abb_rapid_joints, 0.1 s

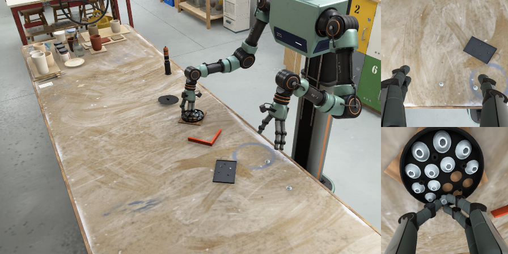R joints 13 11 79 20 -75 -102, 563 -281 34, 31 15 -94, -18 98 9, 3, tips 0 -13 146, 12 10 147, -12 4 146. L joints 12 30 120 25 -108 92, 503 359 257, 36 10 -93, -14 -98 -16, 126, tips 0 75 145, 12 -74 147, -12 -74 147. Torso joints 781. Base. Camera 1250 1246 1108, -35 -75 -57, -89 46 -6
T_ROB_R: MoveAbsJ [13.4,10.9,78.9,19.9,-74.6,-102.5], vmax, fine, tool0;
T_ROB_R: g_MoveTo 3.4;
T_ROB_R: Set_thumb [0.0,-13.4,145.5];
T_ROB_R: Set_index [11.5,10.4,147.2];
T_ROB_R: Set_middle [-11.5,3.7,146.5];
T_ROB_L: MoveAbsJ [11.9,30.4,119.6,25.5,-107.6,92.3], vmax, fine, tool0;
T_ROB_L: g_MoveTo 126.1;
T_ROB_L: Set_thumb [0.0,75.1,145.5];
T_ROB_L: Set_index [11.5,-74.1,146.5];
T_ROB_L: Set_middle [-11.5,-74.1,146.5];
Set_torso [781.0];
Set_base [0.0,0.0,0.0];

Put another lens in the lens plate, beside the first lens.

T_ROB_R: MoveAbsJ [13.4,10.8,78.6,19.8,-74.4,-102.5], vmax, fine, tool0;
T_ROB_R: g_MoveTo 0.0;
T_ROB_R: Set_thumb [0.0,-11.3,144.0];
T_ROB_R: Set_index [11.5,6.6,146.1];
T_ROB_R: Set_middle [-11.5,2.9,145.8];
Set_base [-0.1,0.1,0.0];
